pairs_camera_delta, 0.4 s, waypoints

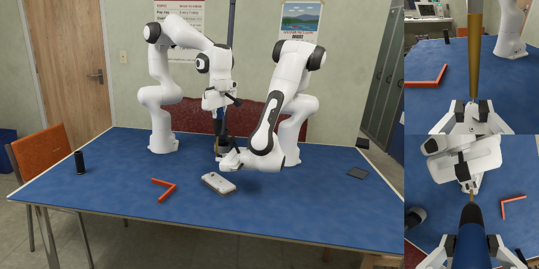R 73 -89 1158, -2 93 35, -64 26 -72, 37. L 81 106 1225, -90 -5 43, 42 -32 85, 17. Camera 681, 2 -93 -36

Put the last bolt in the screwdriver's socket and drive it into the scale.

R: position x=-5 y=+34 z=+14 grip=-10 | L: position x=+36 y=+26 z=-19 rotation rx=-4.6 ry=+3.8 rz=-10.2 grip=-10
